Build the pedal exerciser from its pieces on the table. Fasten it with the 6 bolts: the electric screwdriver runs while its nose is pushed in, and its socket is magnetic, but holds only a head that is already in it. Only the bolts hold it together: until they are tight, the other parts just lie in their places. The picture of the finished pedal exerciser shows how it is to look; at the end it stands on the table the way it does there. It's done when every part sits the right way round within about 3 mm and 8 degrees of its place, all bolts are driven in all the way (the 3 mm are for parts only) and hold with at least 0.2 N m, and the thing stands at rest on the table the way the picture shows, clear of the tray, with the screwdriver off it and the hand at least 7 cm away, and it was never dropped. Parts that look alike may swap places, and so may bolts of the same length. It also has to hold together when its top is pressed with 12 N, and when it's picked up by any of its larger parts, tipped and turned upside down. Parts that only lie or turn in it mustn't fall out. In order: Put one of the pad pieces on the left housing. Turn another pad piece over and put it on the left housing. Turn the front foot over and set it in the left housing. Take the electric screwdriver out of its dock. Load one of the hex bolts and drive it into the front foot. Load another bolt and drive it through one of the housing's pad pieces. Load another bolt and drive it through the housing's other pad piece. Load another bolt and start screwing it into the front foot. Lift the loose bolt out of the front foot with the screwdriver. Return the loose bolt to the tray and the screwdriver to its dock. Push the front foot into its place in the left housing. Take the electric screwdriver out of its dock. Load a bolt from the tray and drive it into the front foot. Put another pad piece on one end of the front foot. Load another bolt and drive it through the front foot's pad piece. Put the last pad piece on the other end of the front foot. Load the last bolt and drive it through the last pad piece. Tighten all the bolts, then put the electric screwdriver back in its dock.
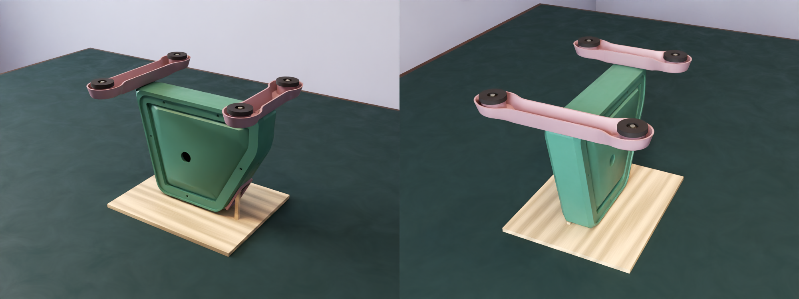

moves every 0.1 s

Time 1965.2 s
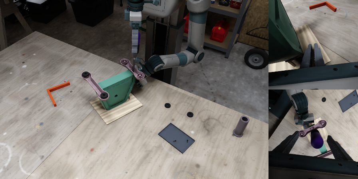C544 R502660490498600493502493400100e441554537 L477738494421556475471501596008e594721562

hold
hold
hold
hold
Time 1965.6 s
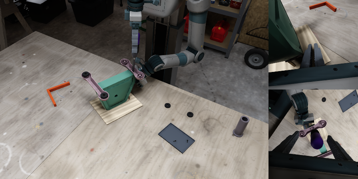C544 R502660490498600493502493400100e441554537 L477738494421556475471501596008e594721562

hold
hold
hold
hold
